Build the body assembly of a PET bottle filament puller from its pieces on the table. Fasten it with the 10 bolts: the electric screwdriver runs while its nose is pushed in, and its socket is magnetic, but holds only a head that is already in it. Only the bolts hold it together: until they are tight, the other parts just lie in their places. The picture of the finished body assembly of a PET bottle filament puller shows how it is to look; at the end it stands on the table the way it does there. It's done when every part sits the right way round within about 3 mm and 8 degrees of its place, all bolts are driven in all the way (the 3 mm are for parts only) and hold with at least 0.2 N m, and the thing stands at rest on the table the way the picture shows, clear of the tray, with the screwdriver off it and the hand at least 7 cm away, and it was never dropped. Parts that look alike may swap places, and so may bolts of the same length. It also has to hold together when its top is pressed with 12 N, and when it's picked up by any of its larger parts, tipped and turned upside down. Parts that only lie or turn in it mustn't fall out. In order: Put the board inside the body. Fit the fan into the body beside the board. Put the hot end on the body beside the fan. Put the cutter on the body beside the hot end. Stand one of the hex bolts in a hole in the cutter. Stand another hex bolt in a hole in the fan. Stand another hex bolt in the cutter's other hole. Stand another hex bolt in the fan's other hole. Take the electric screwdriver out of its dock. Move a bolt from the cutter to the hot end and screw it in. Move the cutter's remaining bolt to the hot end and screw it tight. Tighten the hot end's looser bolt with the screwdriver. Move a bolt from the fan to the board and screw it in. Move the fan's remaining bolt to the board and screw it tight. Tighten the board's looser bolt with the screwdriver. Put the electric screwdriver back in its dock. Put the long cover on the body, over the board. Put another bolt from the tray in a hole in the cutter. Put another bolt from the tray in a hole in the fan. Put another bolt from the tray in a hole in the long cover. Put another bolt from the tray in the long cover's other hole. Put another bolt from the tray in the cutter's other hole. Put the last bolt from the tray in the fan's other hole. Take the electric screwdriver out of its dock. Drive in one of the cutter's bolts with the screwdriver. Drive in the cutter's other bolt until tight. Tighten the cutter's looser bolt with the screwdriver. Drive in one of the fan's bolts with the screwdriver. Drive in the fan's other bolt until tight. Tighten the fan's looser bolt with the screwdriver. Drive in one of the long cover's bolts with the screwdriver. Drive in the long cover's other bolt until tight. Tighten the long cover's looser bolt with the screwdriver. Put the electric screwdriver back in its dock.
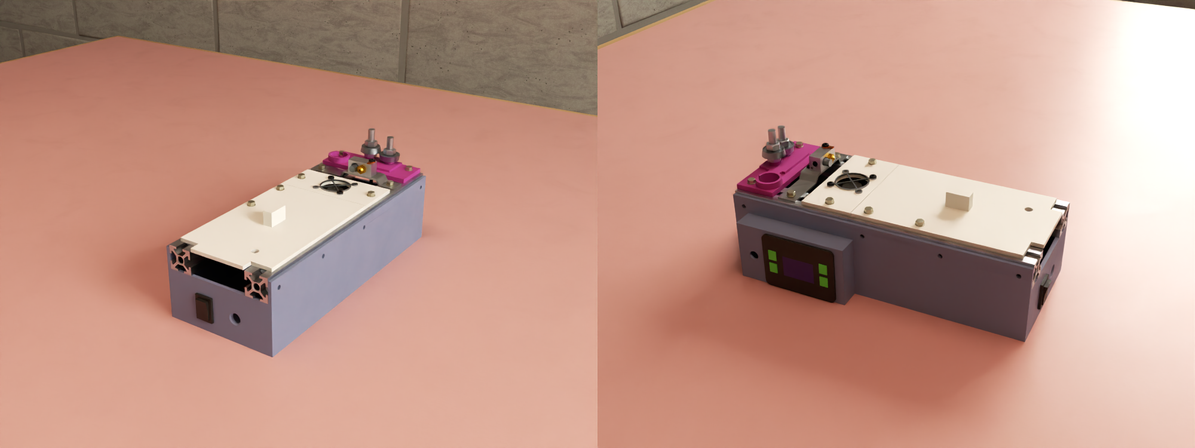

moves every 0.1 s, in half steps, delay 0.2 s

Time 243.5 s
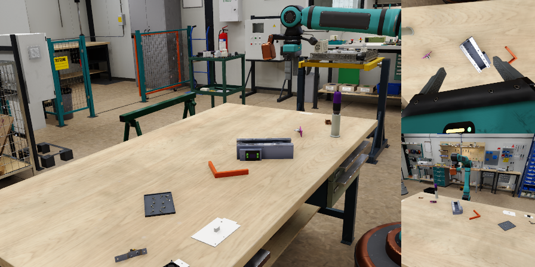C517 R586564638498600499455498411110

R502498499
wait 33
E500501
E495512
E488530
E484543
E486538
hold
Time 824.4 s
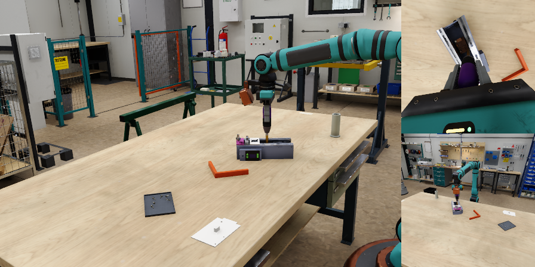C517 R562608638501600499473499404035

hold
hold
hold
hold
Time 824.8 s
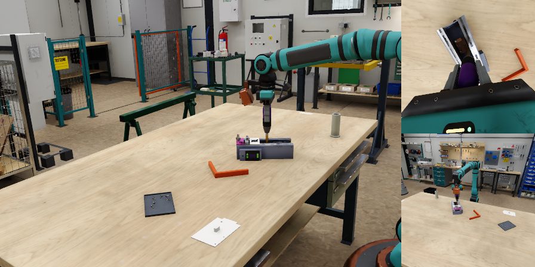C517 R562608638501600499472499404035

hold
hold
hold
hold
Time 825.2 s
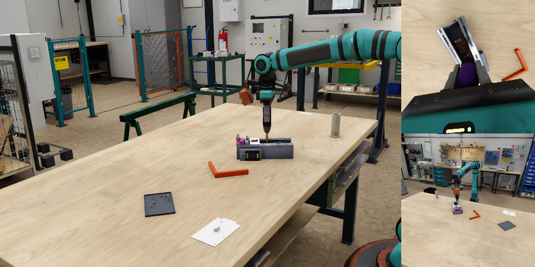C517 R562608638501600499472499404035

hold
hold
hold
hold
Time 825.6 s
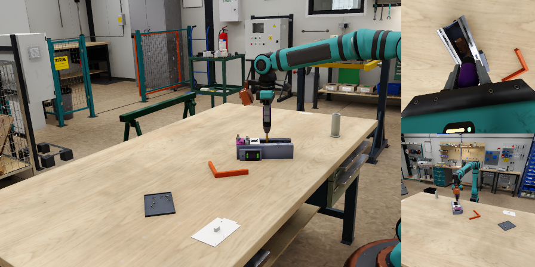C517 R562608638501600499472499404035

hold
hold
hold
hold
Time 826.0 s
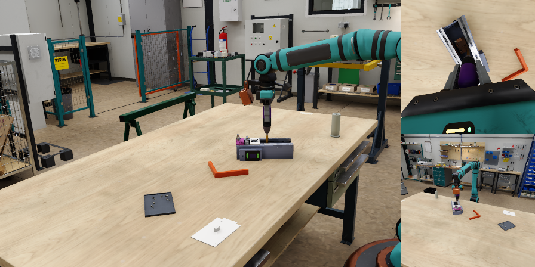C517 R562608638501600499472499404035

hold
hold
hold
hold
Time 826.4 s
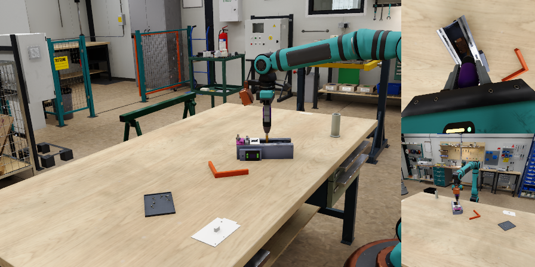C517 R562608638501600499472499404035

hold
hold
hold
hold
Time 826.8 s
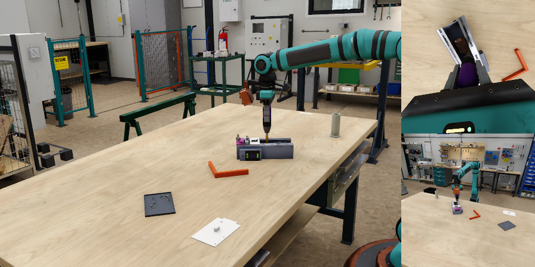C517 R562608638501600499472499404035

hold
hold
hold
hold
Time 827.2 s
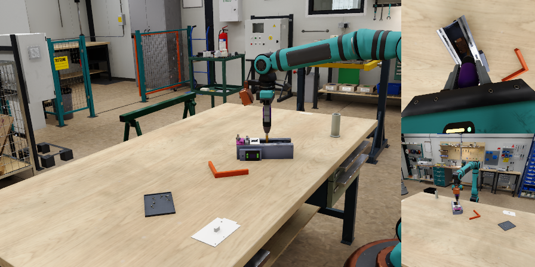C517 R562608638501600499472499404035

hold
hold
hold
hold
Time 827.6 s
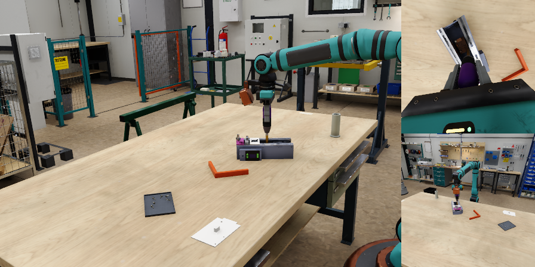C517 R562608638501600499472499404035

hold
hold
hold
hold
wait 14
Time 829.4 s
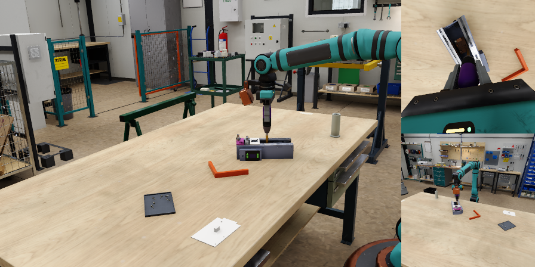C517 R562608638501600499472499404035

R501502498
R501498498
R501496498
R499494498500496500500
R499474498500494500500
R499432498500494500500
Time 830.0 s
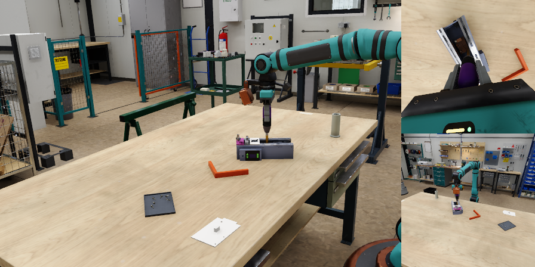C517 R562608638501600499472499404035

R502400499
R504398501
R519422510500506500500
R546440525500518500500
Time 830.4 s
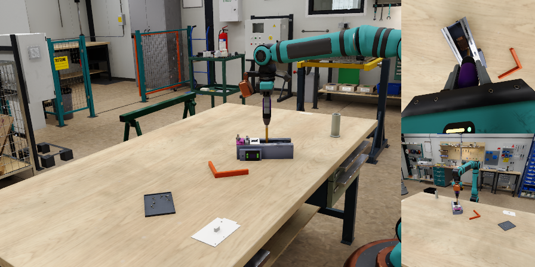C517 R562597638501600499475499403035

R575450542502530499500
R599456554502538501500
R608466560503542501500
R616474564502544499500
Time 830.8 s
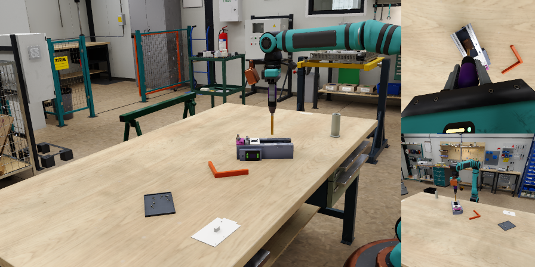C517 R570587643501600499464499407035

R617476565502546499500
R614476565502546499500
R613476566502546499500
R612480567502546499500
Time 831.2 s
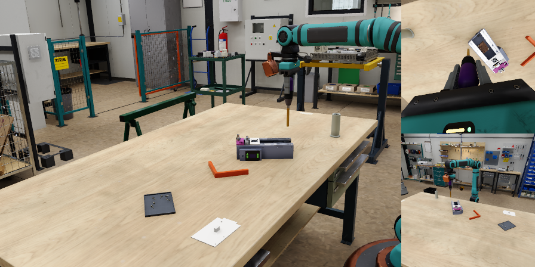C517 R589583654500600499441499419035

R616482568501546499500
R619482567501546499500
R620480566503544500500
R615478566503544500500
